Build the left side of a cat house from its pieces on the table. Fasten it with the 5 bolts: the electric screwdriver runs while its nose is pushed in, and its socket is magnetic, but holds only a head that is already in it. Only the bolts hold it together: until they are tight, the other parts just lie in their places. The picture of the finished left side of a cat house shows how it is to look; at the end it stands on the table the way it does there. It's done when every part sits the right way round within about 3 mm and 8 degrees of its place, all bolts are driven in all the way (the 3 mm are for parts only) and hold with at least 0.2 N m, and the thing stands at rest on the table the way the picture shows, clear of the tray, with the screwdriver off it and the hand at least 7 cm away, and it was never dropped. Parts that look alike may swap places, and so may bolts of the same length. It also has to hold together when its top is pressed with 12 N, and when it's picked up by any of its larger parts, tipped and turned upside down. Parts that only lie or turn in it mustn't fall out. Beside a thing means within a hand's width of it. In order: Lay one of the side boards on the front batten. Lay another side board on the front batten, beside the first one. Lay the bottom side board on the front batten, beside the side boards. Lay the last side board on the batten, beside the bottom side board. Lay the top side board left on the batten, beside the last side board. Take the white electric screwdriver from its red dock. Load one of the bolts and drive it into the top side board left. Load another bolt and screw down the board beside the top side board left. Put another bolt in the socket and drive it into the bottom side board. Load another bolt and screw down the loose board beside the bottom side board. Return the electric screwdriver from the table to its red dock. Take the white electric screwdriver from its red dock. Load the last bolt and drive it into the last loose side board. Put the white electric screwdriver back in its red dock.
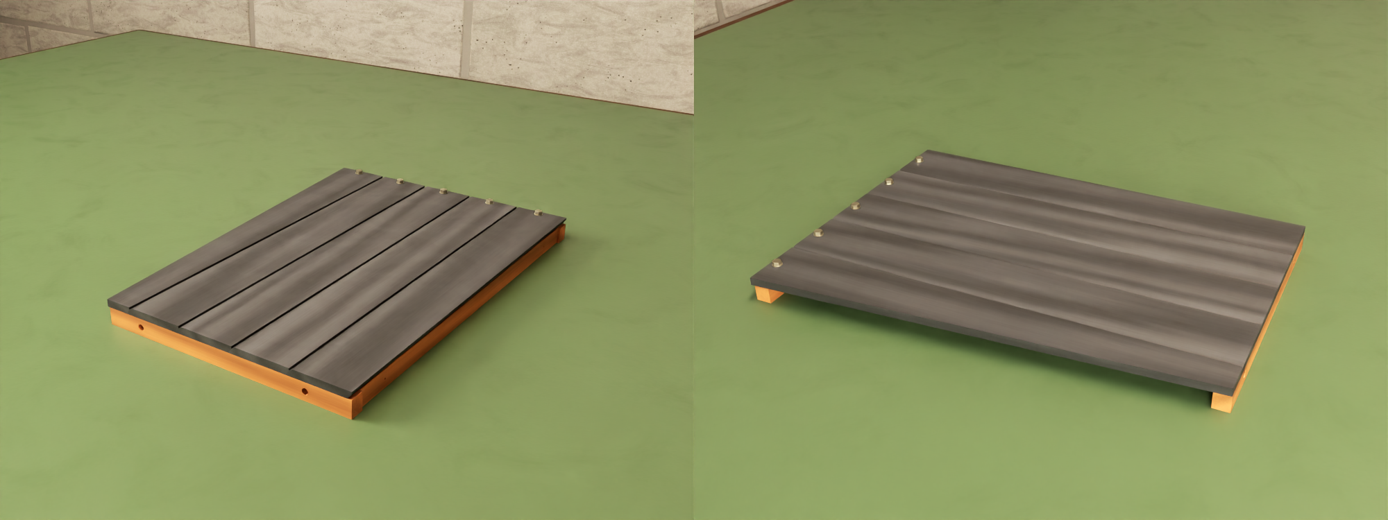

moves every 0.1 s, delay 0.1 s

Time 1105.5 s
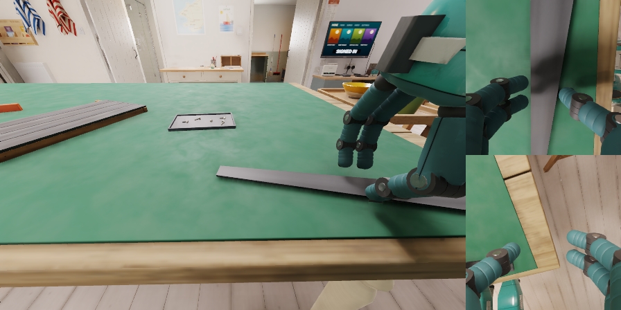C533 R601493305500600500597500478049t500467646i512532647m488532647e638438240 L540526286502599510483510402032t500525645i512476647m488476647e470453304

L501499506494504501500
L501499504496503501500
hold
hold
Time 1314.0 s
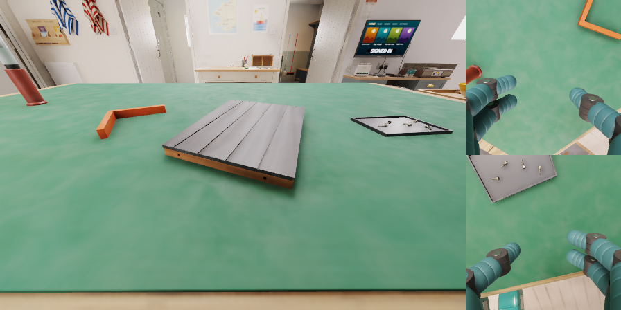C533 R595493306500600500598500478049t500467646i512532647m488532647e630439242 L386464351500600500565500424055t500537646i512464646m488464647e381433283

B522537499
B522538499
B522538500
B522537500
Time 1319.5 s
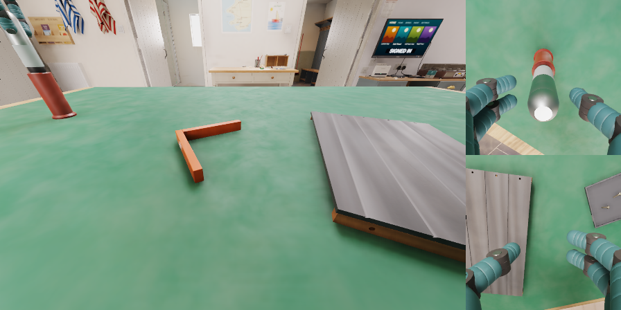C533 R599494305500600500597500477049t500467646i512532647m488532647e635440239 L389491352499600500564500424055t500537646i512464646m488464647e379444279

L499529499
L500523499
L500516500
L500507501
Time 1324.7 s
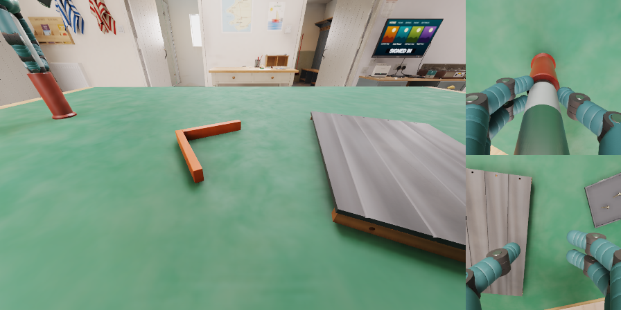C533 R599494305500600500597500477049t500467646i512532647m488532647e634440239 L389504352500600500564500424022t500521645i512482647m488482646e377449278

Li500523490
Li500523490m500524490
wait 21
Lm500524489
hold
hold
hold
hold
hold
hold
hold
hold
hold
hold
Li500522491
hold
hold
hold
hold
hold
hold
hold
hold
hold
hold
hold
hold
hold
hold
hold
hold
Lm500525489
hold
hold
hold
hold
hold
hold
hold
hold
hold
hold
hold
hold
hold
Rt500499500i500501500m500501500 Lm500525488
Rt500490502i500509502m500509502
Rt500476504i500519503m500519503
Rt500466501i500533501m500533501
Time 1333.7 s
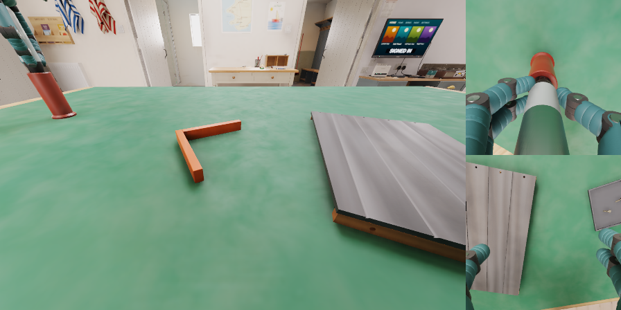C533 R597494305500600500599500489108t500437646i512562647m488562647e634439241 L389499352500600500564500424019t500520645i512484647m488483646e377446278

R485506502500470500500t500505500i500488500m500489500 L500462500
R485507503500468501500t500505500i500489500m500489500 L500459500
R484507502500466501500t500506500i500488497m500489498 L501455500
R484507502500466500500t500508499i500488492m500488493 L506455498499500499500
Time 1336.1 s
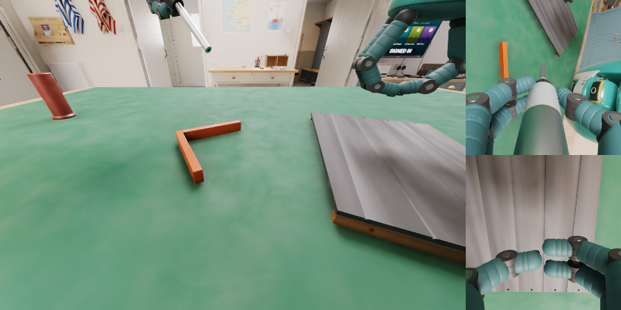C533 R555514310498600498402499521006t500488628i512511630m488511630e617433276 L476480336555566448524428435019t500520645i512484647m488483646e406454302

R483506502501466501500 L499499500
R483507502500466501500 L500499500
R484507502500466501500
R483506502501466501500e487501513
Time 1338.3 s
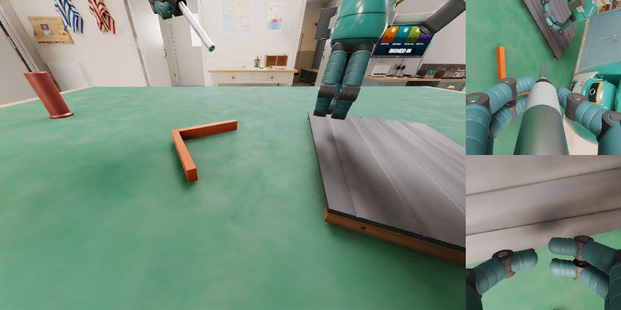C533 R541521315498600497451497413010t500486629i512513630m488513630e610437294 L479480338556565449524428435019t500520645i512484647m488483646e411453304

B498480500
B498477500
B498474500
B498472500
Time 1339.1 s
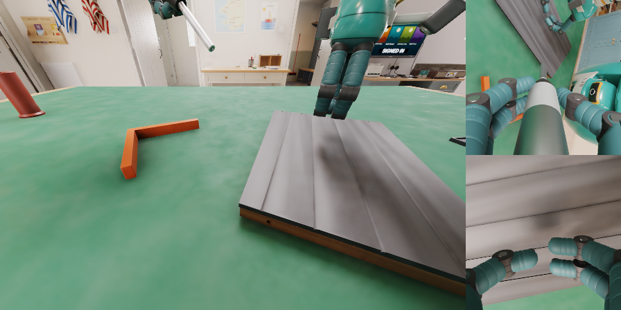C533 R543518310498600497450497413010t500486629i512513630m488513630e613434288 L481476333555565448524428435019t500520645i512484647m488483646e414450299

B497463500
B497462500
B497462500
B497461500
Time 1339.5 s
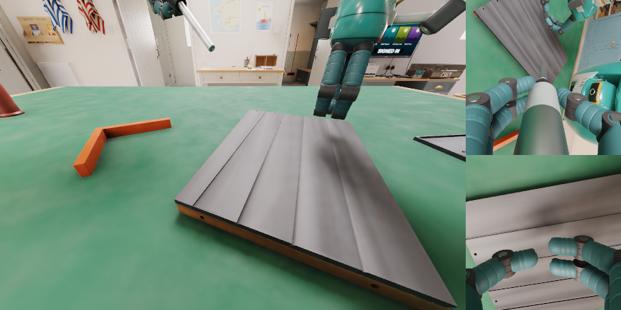C532 R542520312498600497450497413010t500486629i512513630m488513630e612436290 L480478335555565448524428435019t500520645i512484647m488483646e413452301

B497461500
B497461499
B497461499
B497462500
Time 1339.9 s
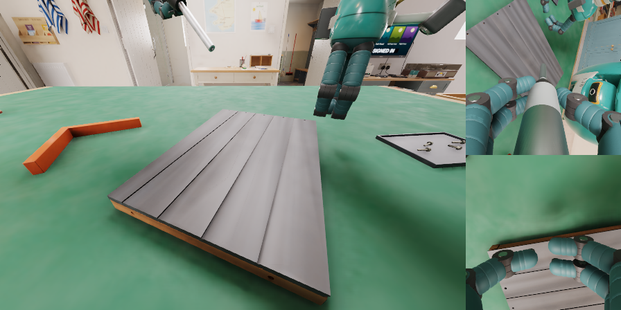C533 R542520308498600497451497413010t500486629i512513630m488513630e612436287 L480478331556565449525428435019t500520645i512484647m488483646e413452296

B497463500
B497465500
B497466500
Lt500472487 B497467500
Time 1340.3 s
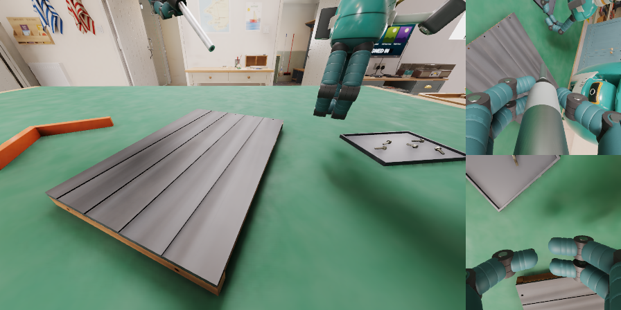C532 R543520311498600497450497413010t500486629i512513630m488513630e612436288 L481478334555565448524428435019t500520645i512484647m488483646e414452301

B497469500
Li500521491 B498472500
B498475500
B498477499
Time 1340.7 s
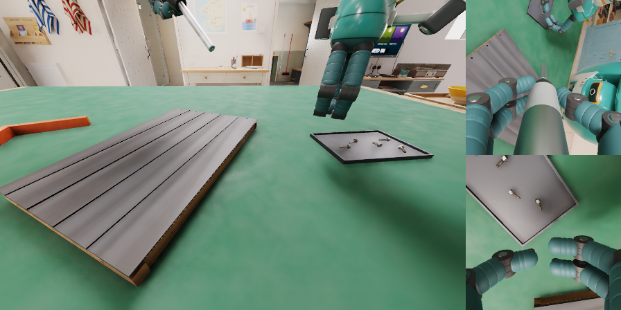C533 R540521310498600497450497414010t500486629i512513630m488513630e609437288 L479480334555565448524428435019t500520645i512484647m488483646e410453301

B498479499
B499482500
B499486500
B499489500
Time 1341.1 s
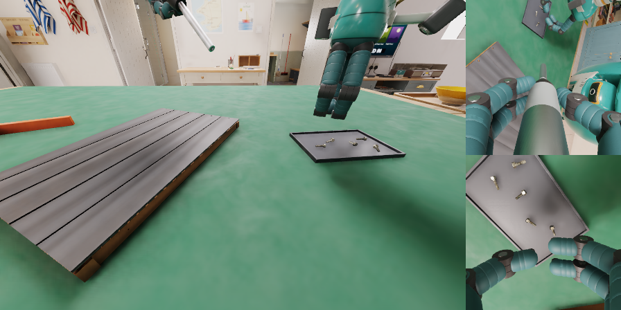C533 R541520315498600497450497413010t500486629i512513630m488513630e608437294 L479479339555565448524428435019t500520645i512484647m488483646e410452305

B499492500
B499495500
hold
hold
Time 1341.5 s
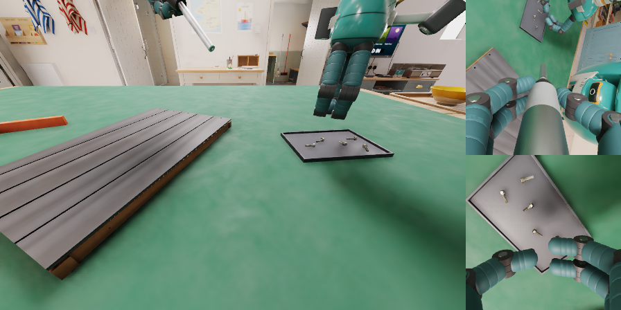C533 R539521310498600497450497414010t500486629i512513630m488513630e606437288 L478479334555565448524428435019t500520645i512484647m488483646e408452301

hold
hold
hold
hold
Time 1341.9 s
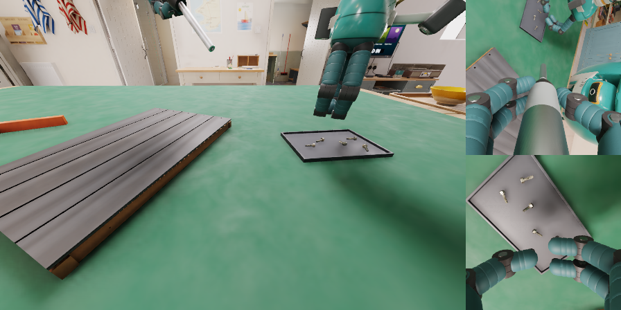C533 R539520310498600497450497414010t500486629i512513630m488513630e606437288 L477479334555565448524428435019t500520645i512484647m488483646e408452301

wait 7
R499504500
R498510501 Lt500473487
R498515502
R498517503
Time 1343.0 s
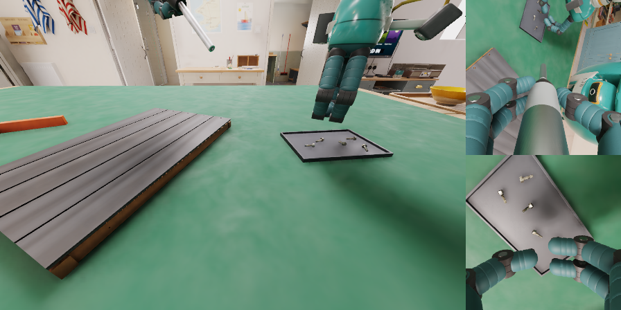C533 R538523311498600497450497414010t500486629i512513630m488513630e605439290 L477479334555565448524428435019t500520645i512484647m488483646e407452301

R499515502
R499511501
R499506501
hold
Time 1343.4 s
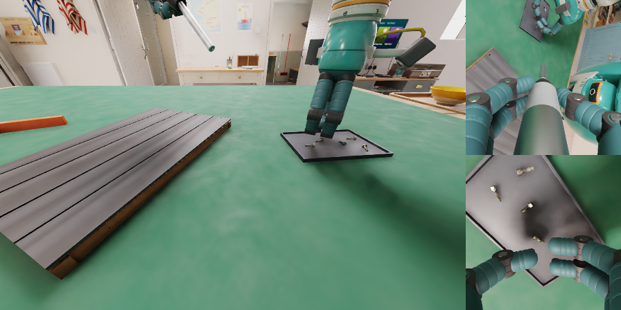C533 R538529312498600497450497414010t500486629i512513630m488513630e604441291 L477479334555565448524428435019t500520645i512484647m488483646e407452301

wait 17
Lm500527486
hold
hold
hold
hold
hold
hold
hold
hold
hold
R500501500
R500502500
R500504500500501500500
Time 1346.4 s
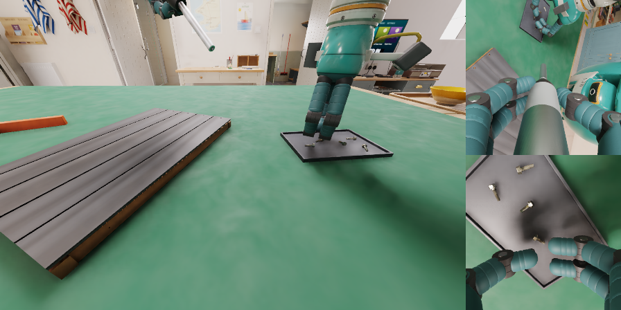C533 R538529312498600497450497414010t500486629i512513630m488513630e604442292 L477479334555565448524428435019t500520645i512484647m488483646e407452301

R500505500
R500505500
R500505500
R500504500
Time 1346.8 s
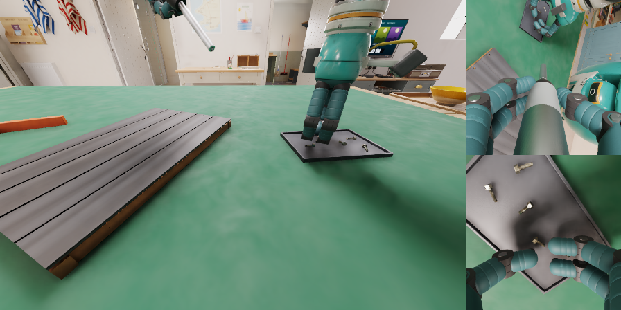C533 R538531312498600497449497414010t500486629i512513630m488513630e603443292 L477479334555565448524428435019t500520645i512484647m488483646e407452301

R500504500
R500504500
R500504500
R500504500
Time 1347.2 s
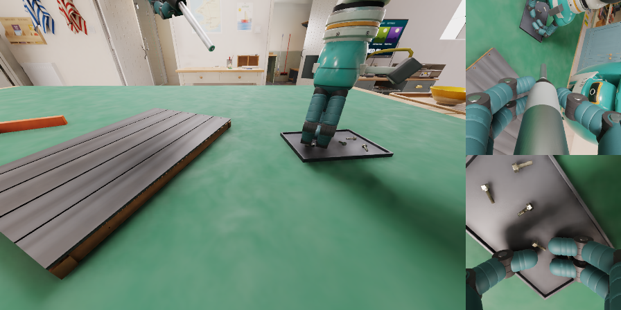C533 R538533312498600497449497414010t500486629i512513630m488513630e603444292 L477479334555565448524428435019t500520645i512484647m488483646e407452301

R500500500
R500499499
hold
hold
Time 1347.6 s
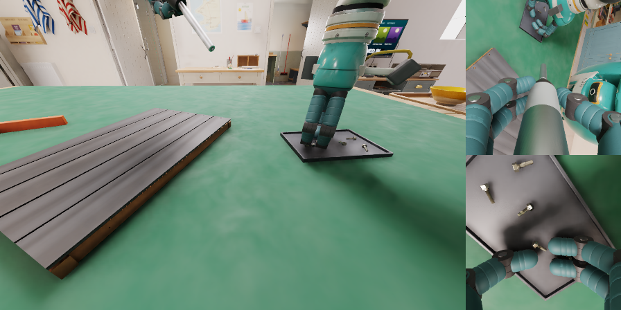C533 R538533312498600497449497414010t500486629i512513630m488513630e603444292 L477479334555565448524428435019t500520645i512484647m488483646e407452301

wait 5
Rt500503500i500498500m500498500
R500501500t500506500i500495500m500495500
R499502500
R499503499t500504500i500495500m500495500
R500502499t500503500i500495500m500495500
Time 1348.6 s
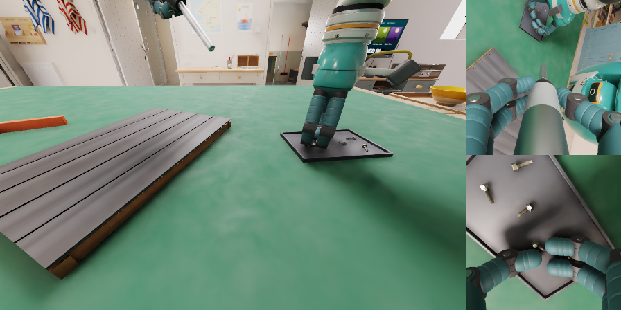C533 R537533312498600497449497414000t500491629i512509630m488509630e603444293 L477479334555565448524428435019t500520645i512484647m488483646e407452301

Rt500503501
Rt500499500i500499500m500499500
Rt500501499i500498499m500498499
Rt500501499
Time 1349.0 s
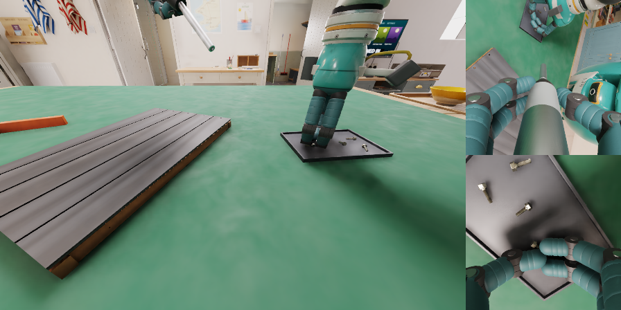C533 R537533312498600497449497414000t500494629i512505630m488505630e603444293 L477479334555565448524428435019t500520645i512484647m488483646e407452301

Rt500503499i500498499m500498499
Rt500502500
Ri500499500
hold
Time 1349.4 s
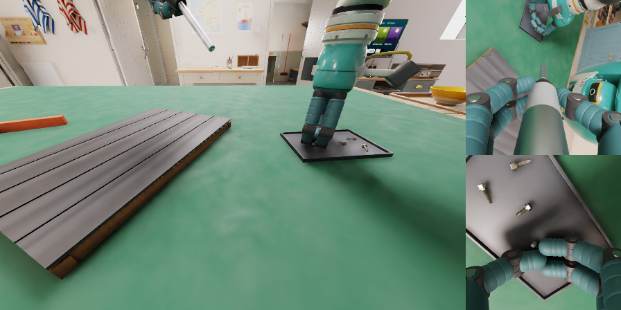C533 R537534312498600497449497414000t500494628i512504629m488504629e603444293 L477479334555565448524428435019t500520645i512484647m488483646e407452301

hold
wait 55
R500499500 L501501498502499500500
R500492500 L504505493506498499500
R500486500499503500500 L508510486511495497500
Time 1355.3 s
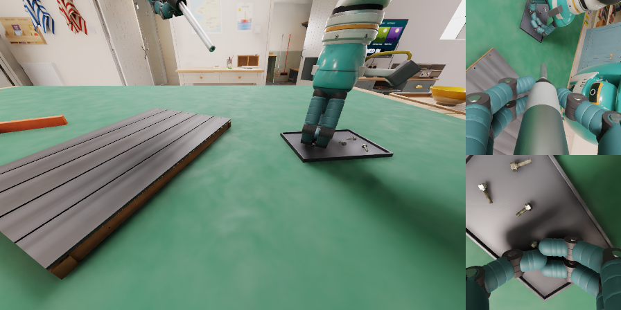C533 R538533312498600497449497414000t500494629i512504630m488504629e603443292 L478480334555566450524430433019t500520645i512484647m488483646e405453300

R499486500498510501500i500498499 L512516479517493495500
R497490501496518502500 L515520474522491494500
R496495501494525503500 L518524470525490494500
R496498501492530503500e501500499 L520525471522491494500
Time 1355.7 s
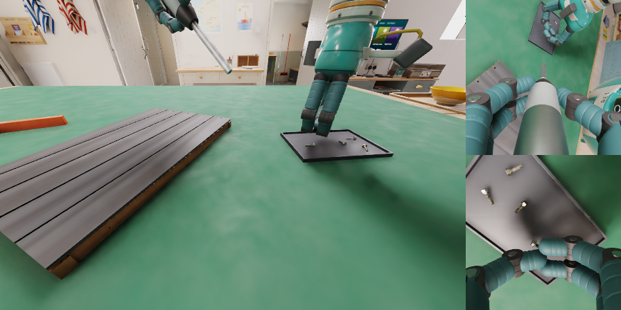C533 R537528312495600493434492426000t500494629i512504630m488504629e605442291 L484488325565572476528448419019t500520645i512484647m488483646e388454289

R496499502492532503500 L521522479515494495500e485502486
R495499502492533503500 L519518489508497497500
R495500501492533503500 L514515495
R496501501491532503500 L509512498501499499500
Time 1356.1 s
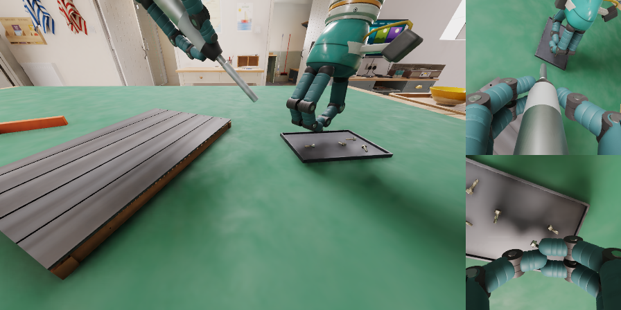C533 R534528312485598486407481467000t500494629i512504630m488504629e606443290 L492497317570571495532463413019t500520645i512484647m488484646e385456286

R496499502491532503500
R495500501490532502500 L500500499500500500500
R495500501488532501500e501500499
R495500502486531500500
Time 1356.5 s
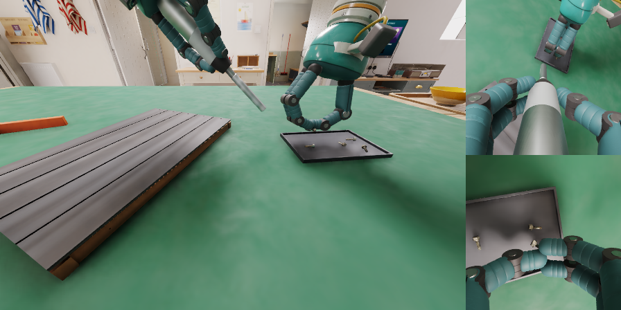C533 R532528313474595482404477517000t500494629i512504630m488504629e608444289 L493499317570571496532463413019t500520645i512484647m488484646e385457286

R495499502486531500500
R495499501485530500500
R495499502484530500500
R495500502484530499500e499500501
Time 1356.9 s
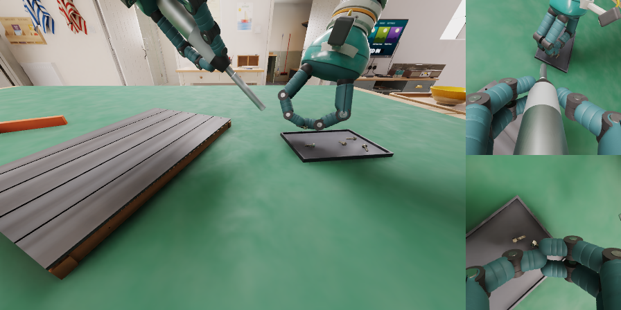C533 R530527313464590476423486562000t500494629i512504630m488504629e608446289 L493499317570571496532463413019t500520645i512484647m488484646e385457287

R495500502484529498500
R495500502483529498500
R497502501481528498500
R497499501481527497500
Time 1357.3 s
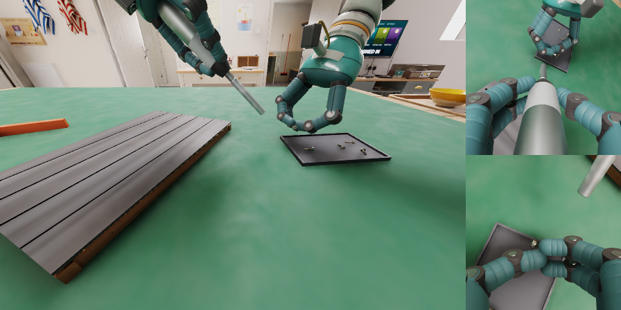C532 R527529314454584471458508590000t500495629i512504630m488504629e608448289 L493501317570571496532463413019t500520645i512484647m488484646e385458286

R496499501480527496500e497500502
R495499501479526496500 L500499500e500501501
R494500502479526497500e498505503 Li500521490
R495502501478525496500e502512501
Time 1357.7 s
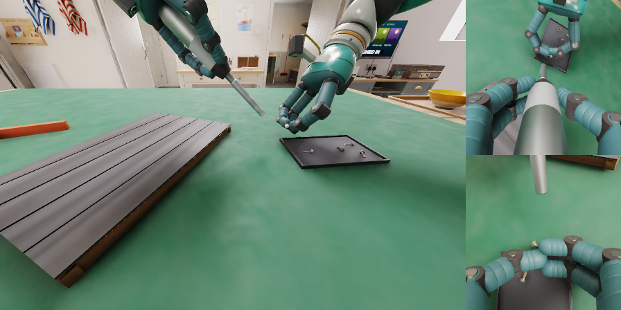C532 R525531316446577466496538592000t500495629i512504630m488504629e608452293 L494503319570571496533463413019t500520645i512484647m488484646e386460287

R495496503478525496500e504514499 Le500497500
R496500500478524496500e506518498 Lt500473488i500521491
R496498502481521497500e506515496
R495501500485516498500e505515497 Le500501500
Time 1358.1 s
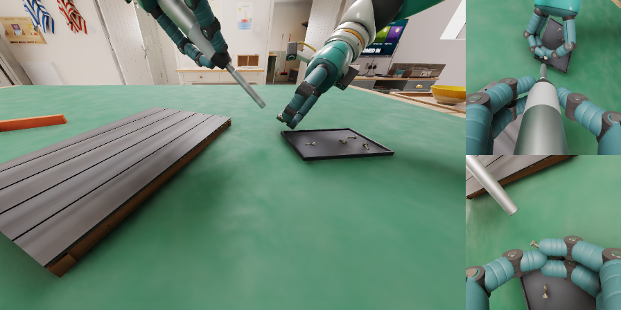C533 R520529314437569464529564571000t500495629i512504630m488504629e606458290 L490501316570571497533463413019t500520645i512484647m488484646e382458284

R492495501491510499500e503508499
R492495499495505499500 Le500503501
hold
hold
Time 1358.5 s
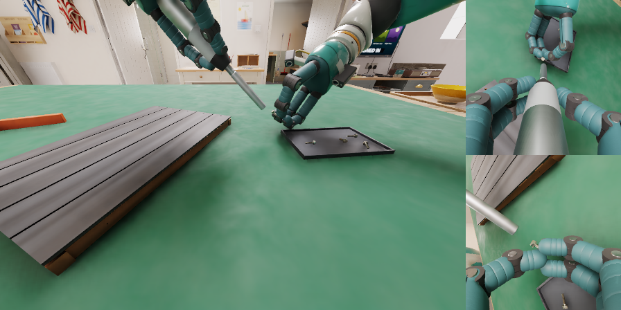C533 R517526315433565464539572558000t500495629i512504630m488504629e607458290 L490501316571571497533463413019t500520645i512484647m488484646e382458284

hold
hold
R500500500
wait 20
Lt500473487
hold
hold
hold
hold
hold
hold
hold
hold
hold
hold
hold
hold
hold
hold
hold
hold
L501500501
L505501502499499500500
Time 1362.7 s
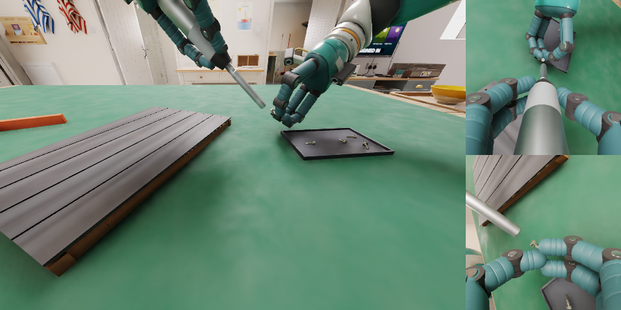C533 R517526315433565464539572558000t500495629i512504630m488504629e607459290 L490501316570571496533463413019t500520645i512484647m488484646e382459284

L508501503
L508501503499499500500
R500499500 L506501502499499500500
L503501501
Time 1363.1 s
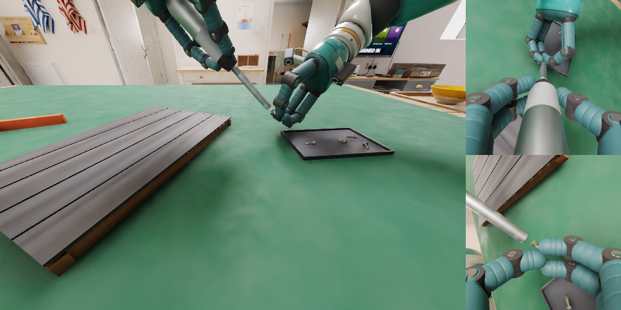C533 R517526315433565464539572558000t500495629i512504630m488504629e607459290 L493502317570571496534462414019t500520645i512484647m488484646e385459287

hold
hold
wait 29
L501500499
hold
